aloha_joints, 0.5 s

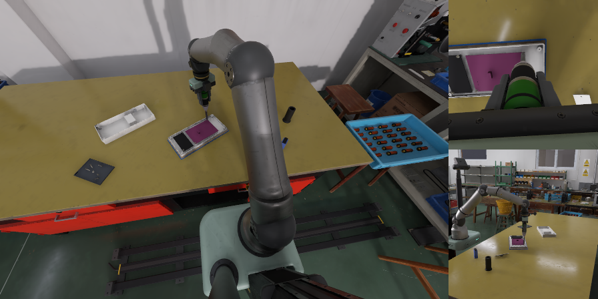R joints -8 37 9 75 -5 69 -14, 628 135 158, -1 0 -100, 50 -87 0, 37. Torso joints 404. Base. Camera 2 139 643, 55 -9 -83, -16 -99 0
[-0.132, 0.640, 0.149, 1.311, -0.092, 1.205, -0.237, 0.34, 0.404, 0.000, 0.000, 0.000]

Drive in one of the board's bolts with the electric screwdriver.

[-0.132, 0.645, 0.149, 1.316, -0.092, 1.199, -0.236, 0.25, 0.404, 0.000, 0.000, 0.000]
